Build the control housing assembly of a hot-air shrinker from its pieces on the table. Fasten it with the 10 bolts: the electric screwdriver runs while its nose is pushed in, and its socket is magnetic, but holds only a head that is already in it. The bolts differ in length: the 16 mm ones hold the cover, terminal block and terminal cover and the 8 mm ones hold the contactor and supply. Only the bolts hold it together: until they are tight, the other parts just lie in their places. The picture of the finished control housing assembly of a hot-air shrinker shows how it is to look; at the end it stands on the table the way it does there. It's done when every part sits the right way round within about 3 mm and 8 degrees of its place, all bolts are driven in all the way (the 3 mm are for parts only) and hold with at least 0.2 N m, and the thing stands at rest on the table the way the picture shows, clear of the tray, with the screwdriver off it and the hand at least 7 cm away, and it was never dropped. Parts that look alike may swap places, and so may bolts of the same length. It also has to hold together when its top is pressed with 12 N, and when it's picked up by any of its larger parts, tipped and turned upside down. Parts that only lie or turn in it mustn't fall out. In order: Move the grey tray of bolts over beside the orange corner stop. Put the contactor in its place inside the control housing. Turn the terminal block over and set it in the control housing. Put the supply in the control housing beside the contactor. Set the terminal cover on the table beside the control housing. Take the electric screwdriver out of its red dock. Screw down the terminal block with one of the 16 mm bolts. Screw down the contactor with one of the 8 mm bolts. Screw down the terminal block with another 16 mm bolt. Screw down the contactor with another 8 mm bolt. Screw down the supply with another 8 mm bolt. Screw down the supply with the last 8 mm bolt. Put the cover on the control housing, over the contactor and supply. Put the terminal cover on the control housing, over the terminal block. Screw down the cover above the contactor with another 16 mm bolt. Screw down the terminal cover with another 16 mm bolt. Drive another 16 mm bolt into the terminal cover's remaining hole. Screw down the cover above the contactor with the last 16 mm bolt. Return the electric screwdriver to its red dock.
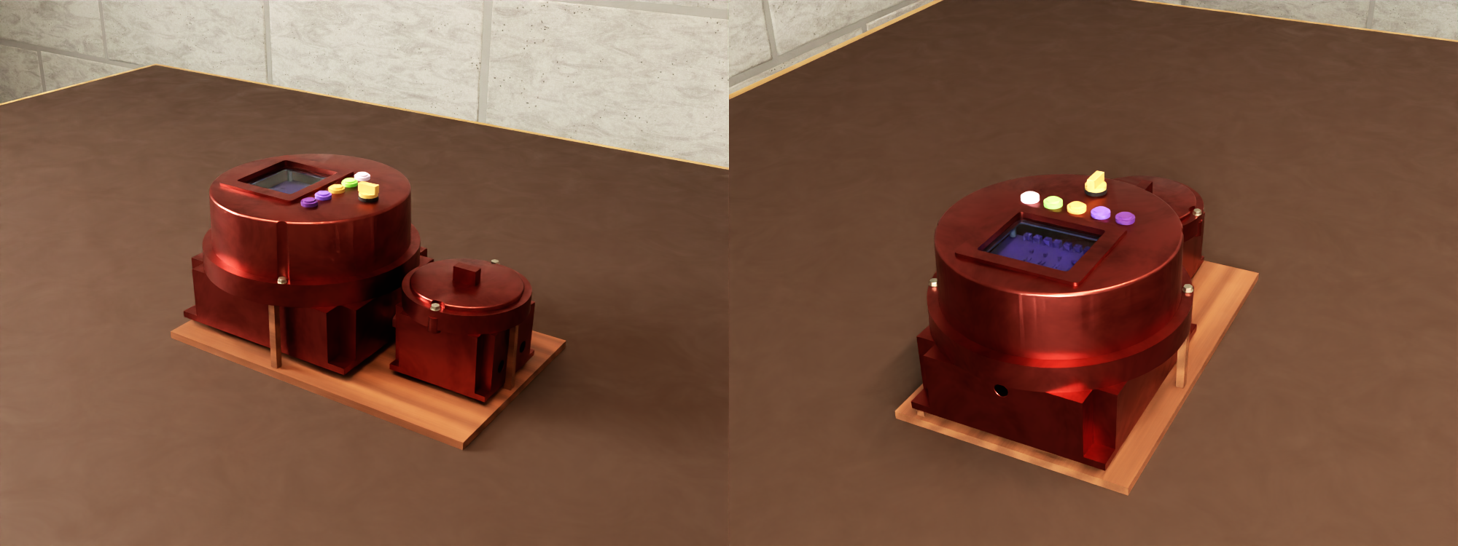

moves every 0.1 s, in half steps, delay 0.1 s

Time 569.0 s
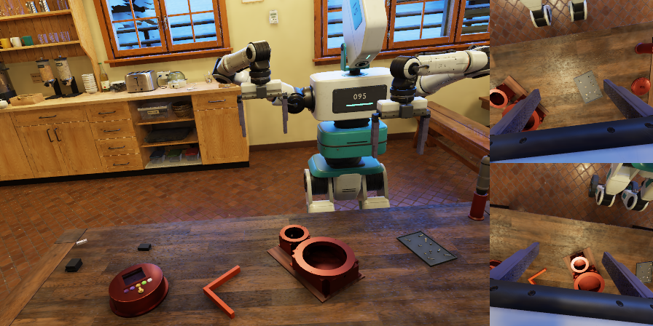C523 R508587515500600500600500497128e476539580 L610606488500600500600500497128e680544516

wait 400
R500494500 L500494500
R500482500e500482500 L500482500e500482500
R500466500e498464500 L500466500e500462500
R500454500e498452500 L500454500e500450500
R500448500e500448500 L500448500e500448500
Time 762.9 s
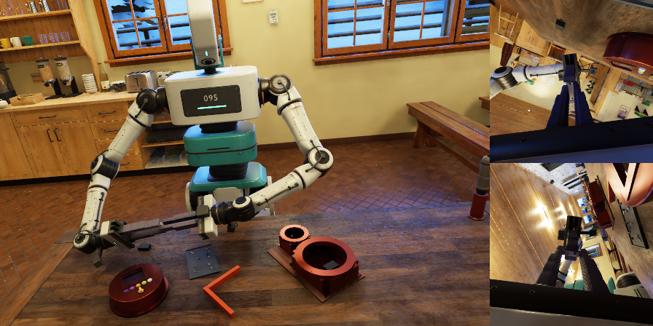C523 R421638467598483497517585550035e354612534 L419638467401517504504550413010e550610499

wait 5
R500500500500500500517
hold
R500502500
hold
hold
hold
hold
R494500499
R486502500
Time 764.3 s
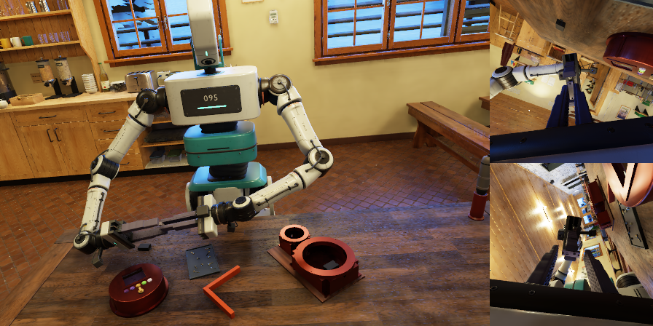C523 R420638467598483497517585550052e354612534 L419638467401517505504550413010e550610499

R470506501
R453508500
R445508500
R443510502
R454508502
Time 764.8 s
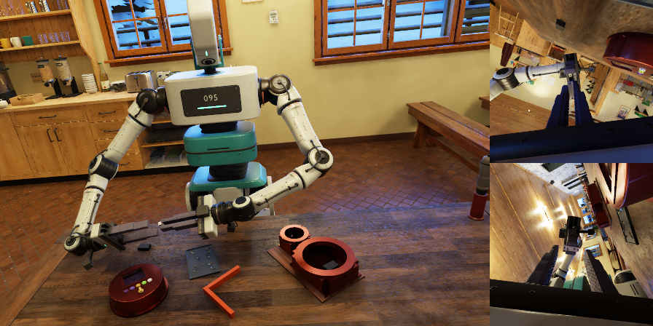C523 R408640467598483496517585549052e354611531 L419638467401517505504550413010e550610499

R470506501
R486504500
hold
hold
hold
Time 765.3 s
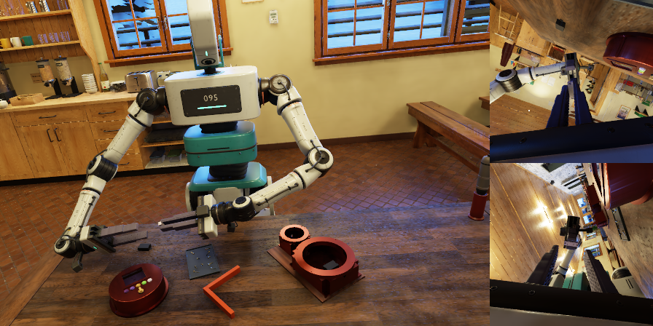C523 R404641467598483497517585550052e355610529 L419638467401517505504550413010e550610499

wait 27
L504502499500500498500
L516504499499500492500
L537506502499500484500
L564508505500500476500
L584512505500500467500e569400465
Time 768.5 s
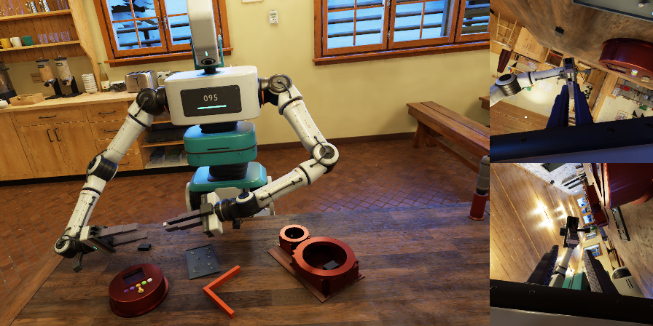C523 R404641467598483497517585550052e355610529 L428640467404528504511548413010e558602496

L598516505499502460500
L607518506501502457500
L609518505501500457500
L609518505501500457500e530376489
L611516505500500455500
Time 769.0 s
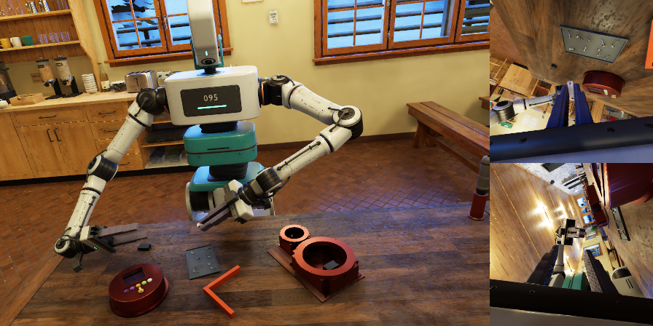C523 R404641467598483497517585550052e355610529 L456644468421561502529540413010e573569490

L611516505500500455500
L612516504500500455500e517426513
L612514504500502455500e525460524
Re498496498 L610512503500500455500e530486529
L608510503498500456500e529494527
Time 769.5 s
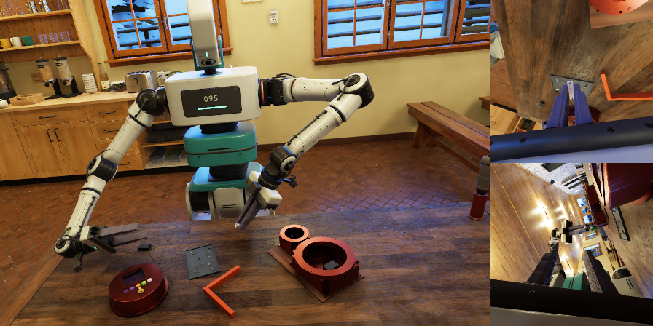C523 R404641467598483497517585550052e354611529 L487648470452588502543525413010e580552495

R500498500 L612512504498500456500e523492524
Re502502500 L614512504498500456500
L612510504501498457500e518500519
L604512504499498460500
L584520503500500467500
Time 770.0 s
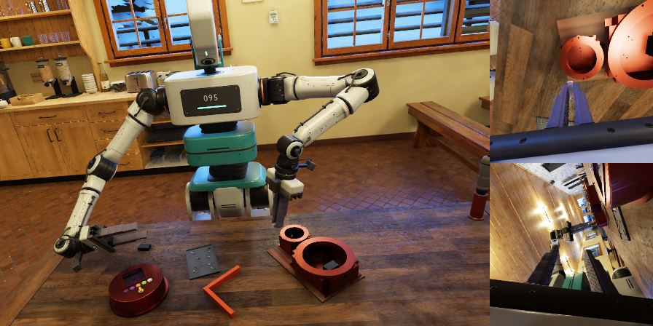C523 R404641467598483497517585550052e354610529 L517651471488599499550506414010e586551502

L555520500500500476500e500510498
Re501498496 L528522499
L510520500e500518498
L504512499500502498500
L502508500
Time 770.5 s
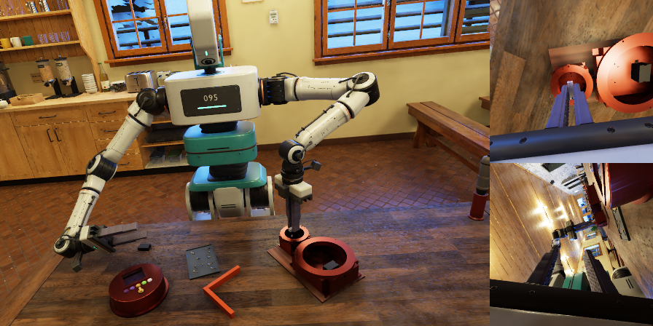C523 R404641467598483497517585550052e354610529 L525656471499600499550500414010e586554501

hold
hold
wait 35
L500508500
L500518500
L500530500
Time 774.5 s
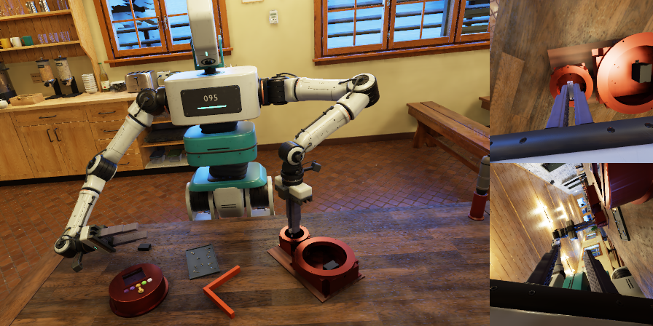C523 R403641467598483497517585550052e354610529 L524657471499600499550500413010e585555500

L500540500502498500500
L502542502
L502538500
L500528500
L498520500
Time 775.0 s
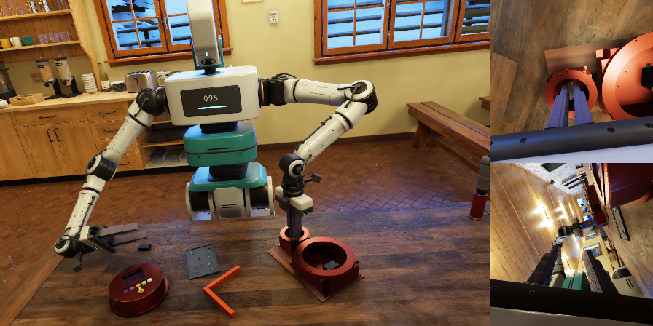C523 R404641467598483497517585550052e354610529 L525667471500600501551501414010e583560498

L500514500
L502510500
L500508500
L500506500
L500506500
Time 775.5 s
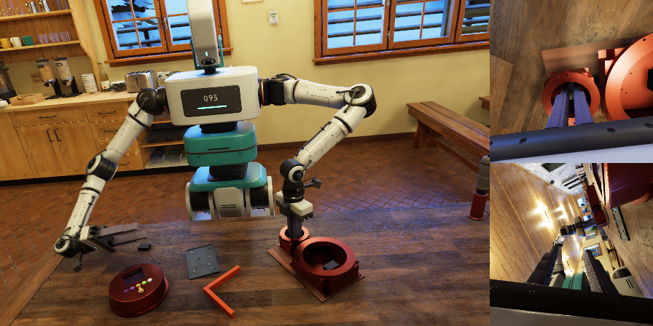C523 R403641467598483497517585550052e354610529 L525671471499600500551501414010e582562497

L500508500
L500506500
L500504500
hold
hold
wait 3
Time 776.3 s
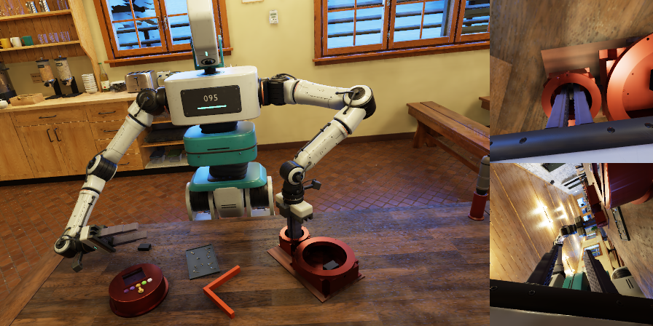C523 R403641467598483497517585550052e354610529 L525672471500600500551500414010e582562497

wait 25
L500504500500500500515
L500504500500500500507
hold
hold
hold
hold
hold
hold
L500500498
L500496498
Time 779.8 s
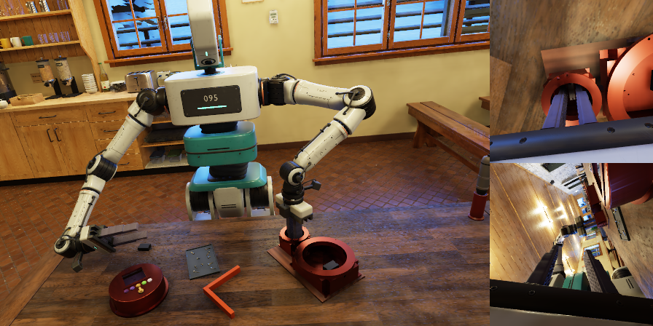C523 R404641467598483497517585550052e354610529 L525672471500600501551501414017e582563497

L500492498
L500480500
L500466502
L500452502
L502442500e512468512
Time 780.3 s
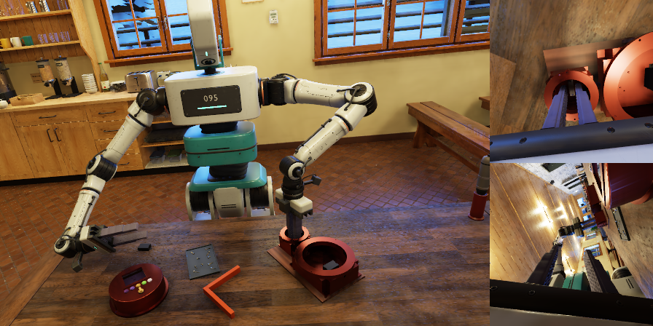C523 R403641467598483497517585550052e354610529 L525665471500600500551500414017e584559499

L500436500
L500438500
L500454500
L500472502
L500488502
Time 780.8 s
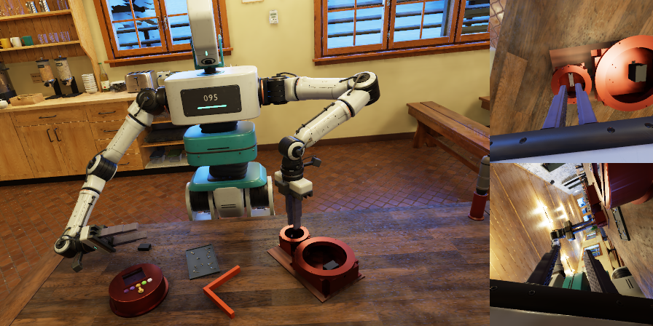C523 R404641467598483497517585550052e354610529 L525651471500600500551500414017e587553502

hold
hold
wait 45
R500502502498500502504
R501504504497500509500
R499510506497500517500
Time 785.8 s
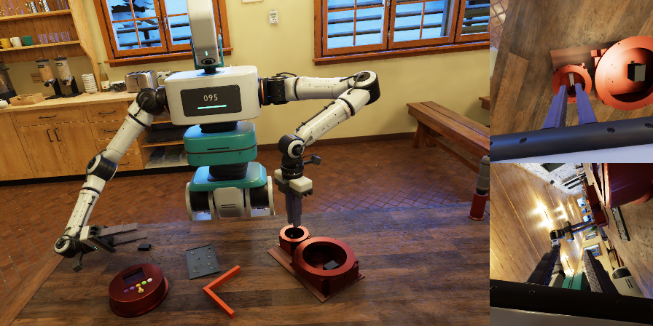C523 R404641468599484497515586549052e353609530 L525650471500600500551501414017e587553503

R498516513495500527500
R497520519492498538500
R494522521492498546500
R493524519490498548500
R494526521488498549500
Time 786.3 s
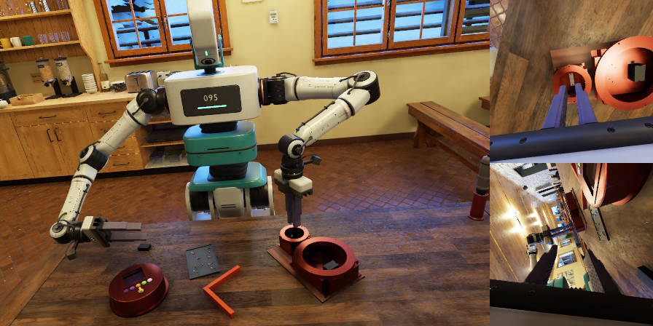C523 R403646472598517498485589543056e340597540 L525650471500600500551501414017e587553503

R492524522490498548500
R487524521491496550500
R487524521493494550500
R487522521492492548500
R487520521492492546500
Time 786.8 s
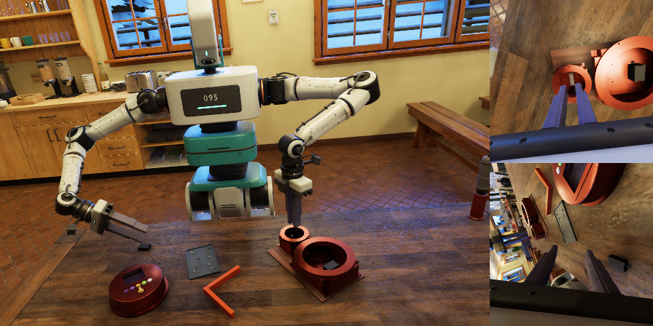C523 R400653477580560498444575534056e332580546 L525650471500600500551501414017e587553502

R488520522494492548500
R486520523494492548500
R483518521494490548500
R483518521497488549500
R481518520499488549500
